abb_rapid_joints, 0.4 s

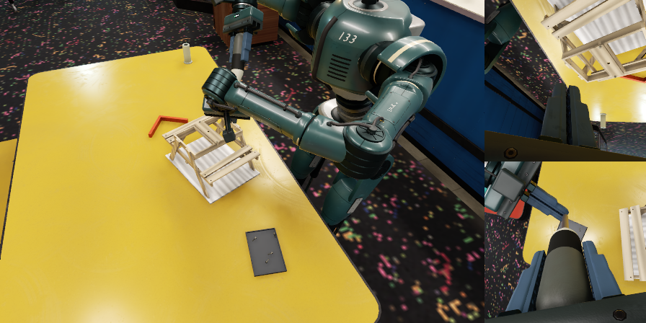R joints 102 53 -73 132 96 -63 66, 374 -55 467, 36 61 -70, 42 -78 -46, 36. L joints 92 36 -84 92 124 -81 115, 436 54 358, -29 -50 -82, 86 -50 0, 2. Torso joints 467. Base. Camera 667 712 885, -26 -66 -70, -93 37 0
T_ROB_R: MoveAbsJ [102.1,53.4,-72.9,132.0,95.6,-62.8,66.1], vmax, fine, tool0;
T_ROB_R: g_MoveTo 35.6;
T_ROB_L: MoveAbsJ [91.8,35.8,-84.5,91.8,123.6,-81.0,114.9], vmax, fine, tool0;
T_ROB_L: g_MoveTo 1.7;
Set_torso [467.5];
Set_base [0.0,0.0,0.0];

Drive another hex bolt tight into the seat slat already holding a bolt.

T_ROB_R: MoveAbsJ [101.0,53.2,-72.2,131.9,95.2,-63.2,43.2], vmax, fine, tool0;
T_ROB_R: g_MoveTo 0.0;
T_ROB_L: MoveAbsJ [91.6,35.6,-84.5,91.4,123.7,-81.0,114.7], vmax, fine, tool0;
T_ROB_L: g_MoveTo 0.3;
Set_torso [469.7];
Set_base [0.0,-0.1,0.0];
